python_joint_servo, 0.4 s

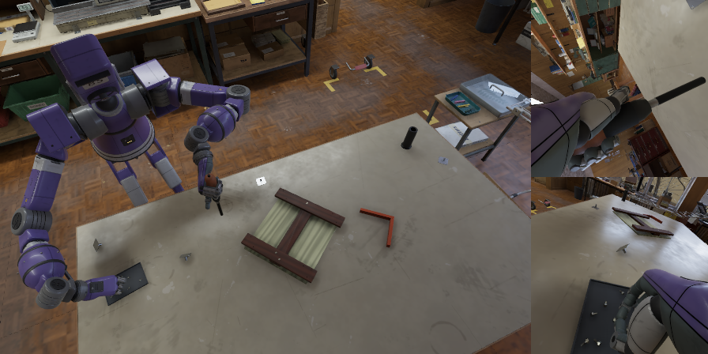R joints 69 48 -33 68 94 -84 -61, 511 -301 28, -21 8 -98, 39 92 0, 0, tips 18 40 106, 20 52 108, 7 45 64, -10 42 57. L joints 108 52 -73 120 28 -60 -18, 625 152 311, 86 39 -34, -38 92 10, 0, tips 66 -96 78, 21 -30 73, 5 -26 65, -11 -25 60. Torso joints 382. Base. Camera 1162 -44 1119, -51 33 -79, 60 80 -5
right.servo_j([1.212, 0.834, -0.576, 1.185, 1.642, -1.466, -1.066])
right.gripper.move(0.000)
right.move_thumb(0.018, 0.040, 0.106)
right.move_index(0.020, 0.052, 0.108)
right.move_middle(0.007, 0.045, 0.064)
right.move_ring(-0.010, 0.042, 0.057)
left.servo_j([1.893, 0.907, -1.266, 2.098, 0.494, -1.043, -0.322])
left.gripper.move(0.000)
left.move_thumb(0.066, -0.096, 0.078)
left.move_index(0.021, -0.030, 0.073)
left.move_middle(0.005, -0.026, 0.065)
left.move_ring(-0.011, -0.025, 0.060)
torso.move(0.382)
base.move(0.000, 0.000, 0.000)

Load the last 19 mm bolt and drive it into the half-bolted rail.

right.servo_j([1.235, 0.856, -0.561, 1.277, 1.649, -1.490, -0.928])
right.move_thumb(0.018, 0.043, 0.104)
right.move_index(0.020, 0.049, 0.106)
right.move_ring(-0.010, 0.042, 0.058)
left.servo_j([1.885, 0.918, -1.252, 2.091, 0.520, -1.008, -0.312])
left.move_thumb(0.065, -0.096, 0.079)
left.move_index(0.021, -0.030, 0.069)
left.move_middle(0.005, -0.029, 0.061)
left.move_ring(-0.011, -0.028, 0.055)
